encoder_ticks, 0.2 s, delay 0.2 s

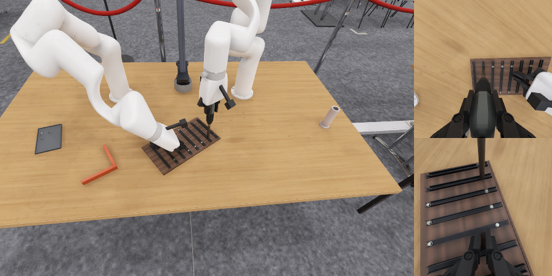R joints 145 -44 -120 131 0 25 -92, 441 -34 796, -19 57 -80, 94 33 1, 8. L joints 12 -11 22 133 5 57 64, 393 98 957, 0 0 -100, 54 -84 0, 30. Camera 1005 -18 1514, -63 11 -77, 11 99 6
3696,1547,686,3543,2049,2327,996,8,2188,1925,2294,3562,2103,2697,2773,30

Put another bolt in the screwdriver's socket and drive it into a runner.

3702,1543,677,3546,2047,2320,995,9,2188,1928,2294,3576,2103,2684,2772,0
